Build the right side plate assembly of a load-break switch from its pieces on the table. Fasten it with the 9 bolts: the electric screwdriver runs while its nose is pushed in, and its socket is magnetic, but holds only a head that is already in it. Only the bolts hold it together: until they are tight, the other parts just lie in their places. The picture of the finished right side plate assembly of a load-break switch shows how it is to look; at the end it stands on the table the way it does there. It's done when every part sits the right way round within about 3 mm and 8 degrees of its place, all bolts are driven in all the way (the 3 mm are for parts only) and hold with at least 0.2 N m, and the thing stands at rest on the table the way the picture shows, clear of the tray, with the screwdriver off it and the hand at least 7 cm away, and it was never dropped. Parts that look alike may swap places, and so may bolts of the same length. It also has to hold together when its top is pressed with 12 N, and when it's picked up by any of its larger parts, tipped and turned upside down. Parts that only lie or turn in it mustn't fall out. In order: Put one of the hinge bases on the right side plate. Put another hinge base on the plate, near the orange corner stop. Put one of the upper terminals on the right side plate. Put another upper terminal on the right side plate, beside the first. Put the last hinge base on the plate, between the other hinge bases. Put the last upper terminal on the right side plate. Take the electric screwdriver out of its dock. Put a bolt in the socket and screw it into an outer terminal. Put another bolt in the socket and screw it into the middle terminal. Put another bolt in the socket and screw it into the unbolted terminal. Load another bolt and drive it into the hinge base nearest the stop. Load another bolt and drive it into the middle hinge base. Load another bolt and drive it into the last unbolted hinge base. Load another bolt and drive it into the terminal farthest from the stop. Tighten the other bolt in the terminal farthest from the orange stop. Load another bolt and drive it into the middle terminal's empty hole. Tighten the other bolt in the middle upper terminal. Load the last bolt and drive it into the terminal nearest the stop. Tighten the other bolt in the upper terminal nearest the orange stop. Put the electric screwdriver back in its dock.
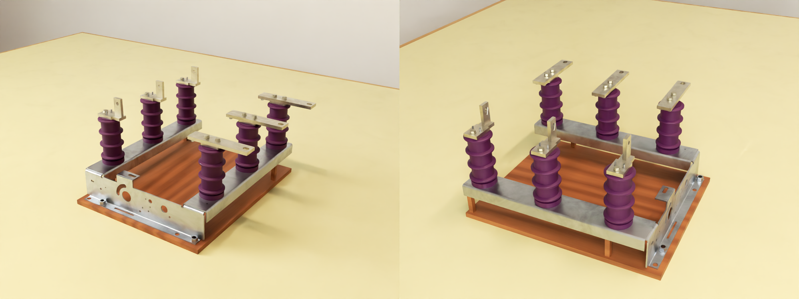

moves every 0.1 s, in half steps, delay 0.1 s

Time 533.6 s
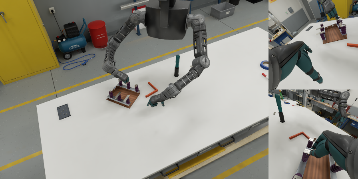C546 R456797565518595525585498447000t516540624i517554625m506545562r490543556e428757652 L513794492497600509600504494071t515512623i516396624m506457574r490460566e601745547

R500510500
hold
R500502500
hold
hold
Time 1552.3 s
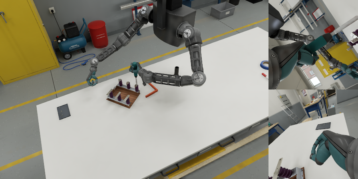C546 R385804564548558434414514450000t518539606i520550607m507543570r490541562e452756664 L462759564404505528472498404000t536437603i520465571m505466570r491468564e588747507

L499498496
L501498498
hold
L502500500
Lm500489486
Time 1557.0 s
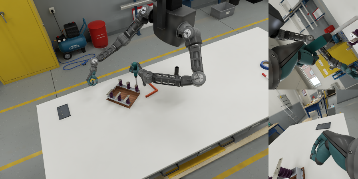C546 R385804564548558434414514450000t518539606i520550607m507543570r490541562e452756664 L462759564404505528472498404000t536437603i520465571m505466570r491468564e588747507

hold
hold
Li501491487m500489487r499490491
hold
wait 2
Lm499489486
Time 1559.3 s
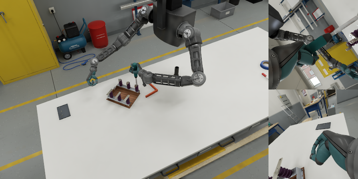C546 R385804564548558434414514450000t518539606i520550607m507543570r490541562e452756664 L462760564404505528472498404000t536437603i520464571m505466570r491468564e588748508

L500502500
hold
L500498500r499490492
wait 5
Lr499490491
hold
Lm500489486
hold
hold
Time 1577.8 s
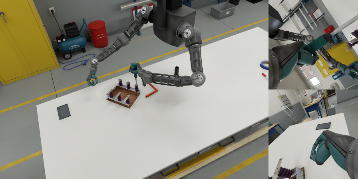C546 R385804564548558434414514450000t518539606i520550607m507543570r490541562e452756664 L462760564404505528472498404000t536437603i520465571m505466570r490468564e587748508

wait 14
Lr498490491
hold
hold
hold
Lr499490491
hold
hold
Lr500490491
hold
L500502500
L501506498
L503510495
L501512498
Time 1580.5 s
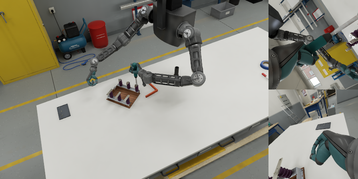C546 R385804564548558434414514450000t518539606i520550607m507543570r490541562e452756664 L462761564404505528472498404000t536437603i520465571m505466570r491468564e587748508

L500508500
hold
L500508500
hold
L500508502
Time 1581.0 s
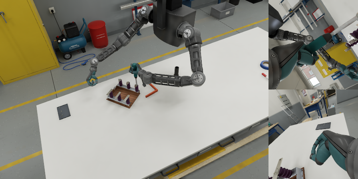C546 R385804564548558434414514450000t518539606i520550607m507543570r490541562e452756664 L462761564404506528472499404000t536437603i520465571m505466570r491468564e587748508

hold
L500508500
Lr499490491
hold
hold
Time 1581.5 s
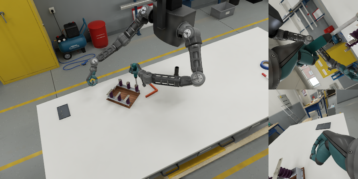C546 R385804564548558434414514450000t518539606i520550607m507543570r490541562e452756664 L462762564404506528472499404000t536437603i520465571m505466570r491468564e587748508

L500508500
hold
hold
hold
L502508500
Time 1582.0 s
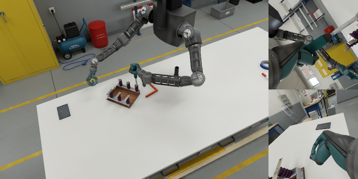C546 R385804564548558434414514450000t518539606i520550607m507543570r490541562e452756664 L461762564404506528472499404000t536437603i520465571m505466570r491468564e587748508

hold
hold
L500508500
hold
hold
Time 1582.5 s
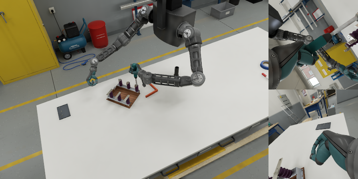C546 R385804564548558434414514450000t518539606i520550607m507543570r490541562e452756664 L461762564404506528472499404000t536437603i520465571m505466570r491468564e587748508

hold
L502508500
hold
hold
L500508500
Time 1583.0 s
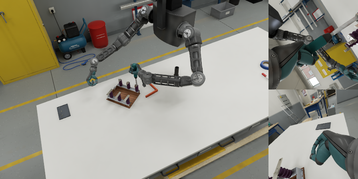C546 R385804564548558434414514450000t518539606i520550607m507543570r490541562e452756664 L461762564404506528472499404000t536437603i520465571m505466570r491468564e587748508

hold
hold
L502508500
hold
hold
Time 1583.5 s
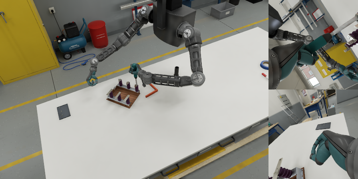C546 R385804564548558434414514450000t518539606i520550607m507543570r490541562e452756664 L461762564404506528472499404000t536437603i520465571m505466570r491468564e587748508

L500510500
hold
hold
hold
hold
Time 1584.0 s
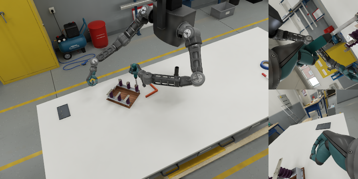C546 R385804564548558434414514450000t518539606i520550607m507543570r490541562e452756664 L461763564404506528472499404000t536437603i520465571m505466570r491468564e587748508

hold
hold
hold
hold
L502508500
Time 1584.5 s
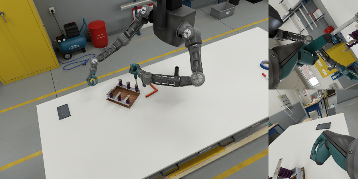C546 R385804564548558434414514450000t518539606i520550607m507543570r490541562e452756664 L461763564404507527473499404000t536437603i520465571m505466570r491469563e587748508

hold
L500510500
hold
L502508500m500489487
L502508500
hold
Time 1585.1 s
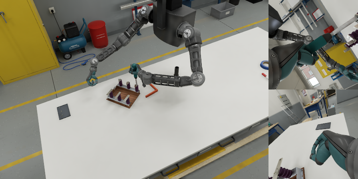C546 R385804564548558434414514450000t518539606i520550607m507543570r490541562e452756664 L461763564404507528472499404000t536437603i520465571m505466570r491468564e587748508

hold
hold
hold
Li502491487
hold
L502510500
hold
hold
L500508500
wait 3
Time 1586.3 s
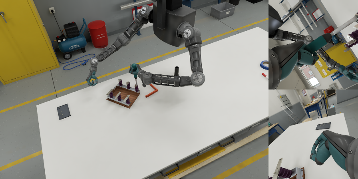C546 R385804564548558434414514450000t518539606i520550607m507543570r490541562e452756664 L461763564404507528472499404000t536437603i520464571m505466570r491468564e587748508

hold
Le504520517
hold
Li501491486
Lr500490491
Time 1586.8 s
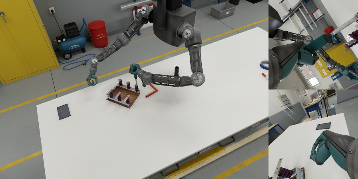C546 R385804564548558434414514450000t518539606i520550607m507543570r490541562e452755664 L461763564404507528472499404000t536437603i520464571m505466570r491468564e587750509

hold
L502508500
L504504499
L504500499
L504498499
L504498499i502491486r499490491
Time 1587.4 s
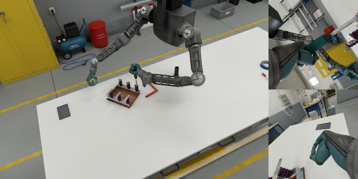C546 R385804564548558434414514450000t518539606i520550607m507543570r490541562e452755664 L462762564404506528472499404000t536437603i519464571m505466570r491468564e587749509

L504500499500498502500
L501500498500496502500
L501500498500496500500
L501498498500496500500
hold
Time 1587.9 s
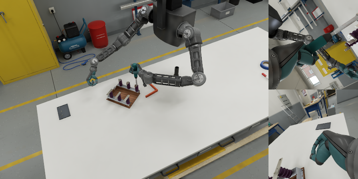C546 R385804564548558434414514450000t518539606i520550607m507543570r490541562e452755664 L462761563403505525474499403000t536437603i520464571m505466570r491468564e589749509

L500496500
L500494500
hold
L500492498
hold
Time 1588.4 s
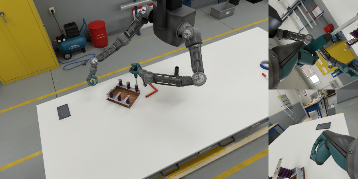C546 R385804564548558434414514450000t518539606i520550607m507543570r490541562e452755664 L462761563403504524475499403000t536437603i520464571m506466570r491468564e589750509

L500498500
hold
hold
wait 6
L500496500
L500492500500500500500
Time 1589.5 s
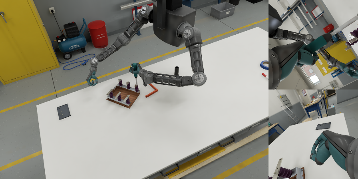C546 R385804564548558434414514450000t518539606i520550607m507543570r490541562e452755664 L462760563403504524475499403000t536437603i520464571m506466570r491468564e589749509

L502484500
L502476500500500502500
L500470500
L498470500
L500474500
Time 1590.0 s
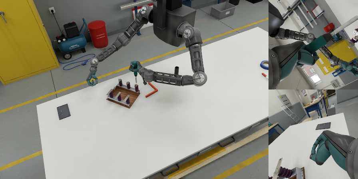C546 R385804564548558434414514450000t518539606i520550607m507543570r490541562e452755664 L463755563403503524476499403000t536437603i520464571m506466570r491468564e590748508

L500484500
L500492500
L500496500500502500500
hold
hold
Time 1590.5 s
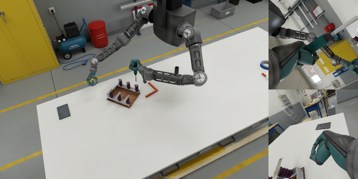C546 R385804564548558434414514450000t518539606i520550607m507543570r490541562e452755664 L463751563403502525475498403000t536437603i520464571m506466570r491468564e589746507

hold
hold
hold
hold
Lr498490491
hold
hold
hold
Lr499490491
hold
hold
hold
Li502492485r500490491
hold
hold
hold
hold
hold
hold
hold
Li501491486
hold
hold
hold
hold
hold
hold
Lr499490491
hold
hold
hold
hold
hold
hold
hold
hold
hold
hold
hold
Li502492486
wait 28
Li501491486
hold
hold
hold
hold
hold
hold
Lr498491490
hold
Li502491486
Lr499490491
hold
hold
hold
Lr500490491
hold
hold
hold
hold
hold
hold
hold
hold
Lm499489486
Lr499490491
hold
hold
hold
hold
hold
hold
Lm500489487
hold
hold
hold
hold
hold
hold
hold
hold
Lm500489486
hold
hold
hold
hold
hold
hold
hold
hold
hold
Lm501489487
hold
hold
hold
hold
Lm500489486
hold
hold
hold
Lm499489487
hold
hold
hold
Lr499490492
hold
hold
